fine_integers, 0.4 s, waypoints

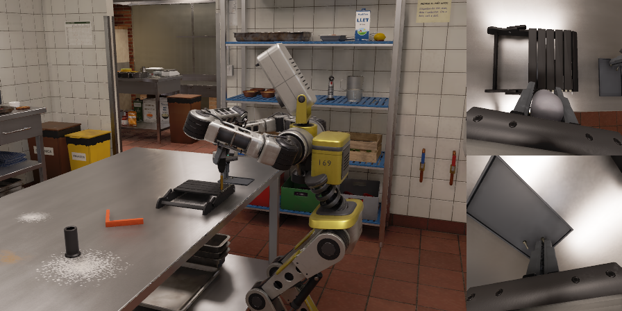R 476 -232 19, 1 -1 -100, 54 84 0, 3. L 369 49 174, 42 -7 -90, -17 -99 0, 34. Base. Camera -442 1716 653, 40 -89 -24, -91 -41 -1
47577,-23229,1903,8754,29993,-117,259,36909,4861,17404,30202,-2513,6796,3440,0,0,0

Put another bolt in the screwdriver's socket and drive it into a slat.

47076,-22910,1762,8774,29977,-109,621,36888,4853,17533,30145,-2494,6790,2443,-1,0,2
